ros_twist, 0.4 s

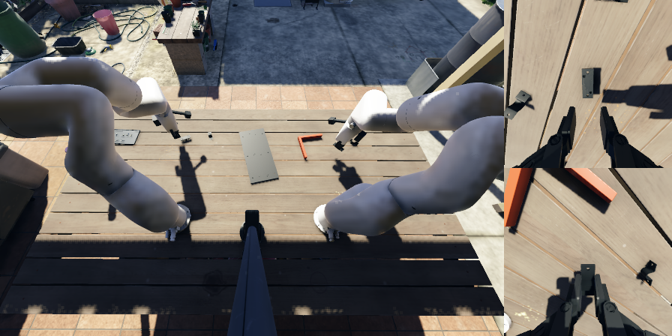R 395 -423 89, 0 -1 -100, 66 -75 1, 17. L 471 388 79, 0 0 -100, -92 -38 0, 34. Camera -97 0 788, 46 0 -89, 0 -100 0

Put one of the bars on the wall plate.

right_twist: {linear: {x: -0.045, y: 0.241, z: 0.007}, angular: {x: 0.00, y: 0.00, z: 0.69}}
right_gripper: {position: 0.000}
left_twist: {linear: {x: 0.000, y: 0.000, z: 0.000}, angular: {x: 0.00, y: 0.00, z: 0.00}}
left_gripper: {position: 0.034}
